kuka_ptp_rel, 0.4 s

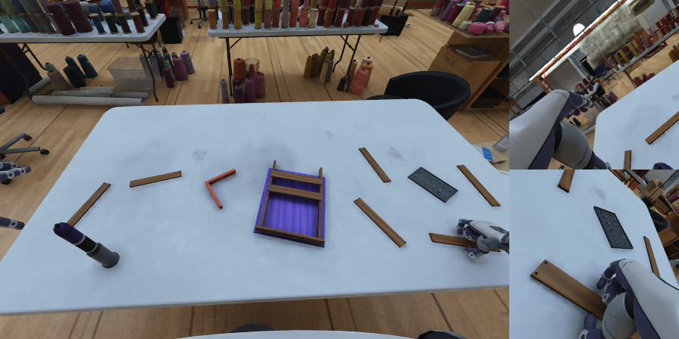R joints -14 45 32 66 67 -51 -36, 370 -694 0, 0 0 -100, 98 -21 0, 26, tips 16 19 106, 16 76 108, 6 43 74, -10 40 66, -22 39 60. L joints 89 125 -105 131 -144 9 -134, 399 480 305, 57 -1 -82, -82 0 -57, 96, tips 15 12 123, 21 -106 124, 4 -106 125, -13 -107 122, -28 -104 102. Torso joints 736. Base. Head -3 49. Camera 128 -4 684, 65 -3 -76, -5 -100 0

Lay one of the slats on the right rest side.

R: PTP_REL {A1 0.21, A2 -0.03, A3 -0.16, A4 -0.29, A5 0.02, A6 0.10, A7 -0.18}
R: GRIP(25.9)
L: PTP_REL {A1 0.04, A2 -0.03, A3 -0.01, A4 0.02, A5 -0.01, A6 0.07, A7 0.01}
